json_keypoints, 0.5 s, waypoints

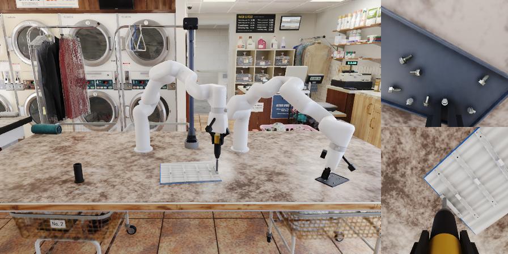R 437 135 197, 0 0 -100, -57 -82 0, 36. L 498 693 31, -11 -17 -98, 85 -53 0, 8. Camera 1715 -6 627, -96 0 -27, 0 100 0
{"right": {"points": [437.1, 134.7, 317.5, 452.6, 157.9, 197.5, 420.4, 112.2, 197.5]}, "left": {"points": [511.0, 714.1, 147.9, 509.5, 685.9, 30.5, 485.8, 700.6, 30.6]}}

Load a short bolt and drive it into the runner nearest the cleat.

{"right": {"points": [436.5, 134.4, 312.6, 442.0, 143.1, 192.6, 430.5, 126.7, 192.6]}, "left": {"points": [510.8, 713.8, 149.6, 505.7, 687.6, 32.2, 488.7, 698.1, 32.3]}}
